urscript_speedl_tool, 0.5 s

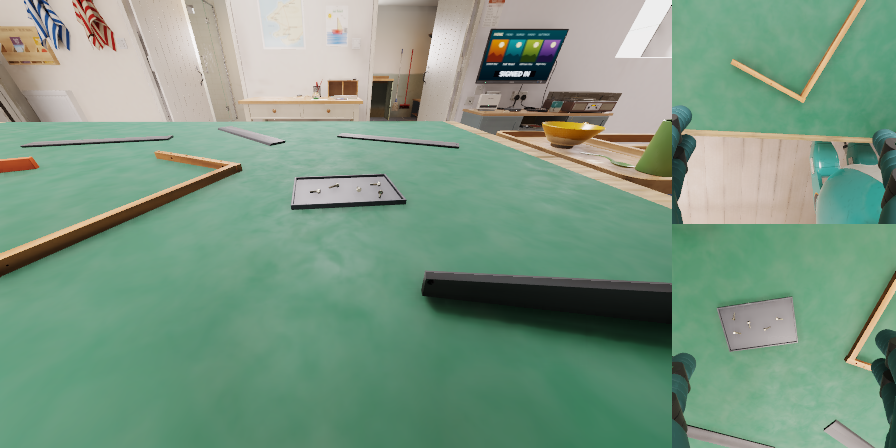R -39 -93 257, 0 100 0, -100 0 -1, 126, tips 0 -75 146, 12 74 147, -12 74 147. L -382 -178 160, 12 99 3, 99 -12 7, 126, tips 0 75 145, 12 -74 147, -12 -74 147. Base. Camera 137, 0 54 84, 100 0 0

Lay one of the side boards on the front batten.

speedl(in_tool([0.000, 0.000, 0.000, 0.00, 0.00, 0.00]), a=5) # right
rq_move(0) # right
set_thumb([0.000, 0.000, 0.000]) # right
set_index([0.000, 0.000, 0.000]) # right
set_middle([0.000, 0.000, 0.000]) # right
speedl(in_tool([0.101, -0.007, 0.072, 0.05, -0.05, 0.06]), a=5) # left
rq_move(0) # left
set_thumb([0.000, 0.000, 0.000]) # left
set_index([0.000, 0.000, 0.000]) # left
set_middle([0.000, 0.000, 0.000]) # left
set_base([0.000, 0.000, 0.000])
